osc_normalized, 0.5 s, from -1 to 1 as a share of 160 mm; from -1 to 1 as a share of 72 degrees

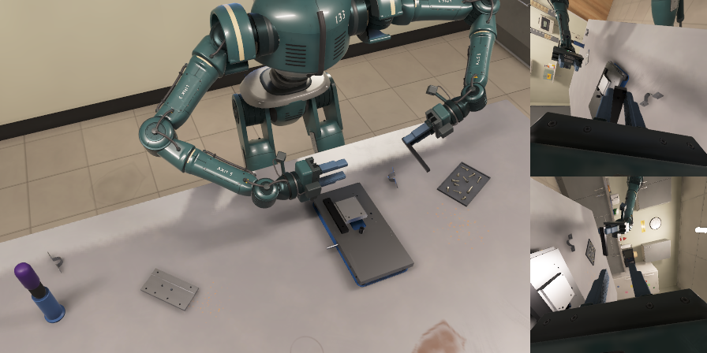R 417 -54 186, -1 100 1, 0 -1 100, 36. L 354 197 143, 0 -87 -50, -22 48 -85, 20. Base. Camera 1117 -523 1091, -62 23 -75, 36 93 0

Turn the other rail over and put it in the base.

[0.000, 0.000, 0.000, 0.000, 0.000, 0.000, 0.34, -0.048, -0.331, 0.078, -0.121, -0.052, -0.028, 1.00, 0.000, 0.000, 0.000]
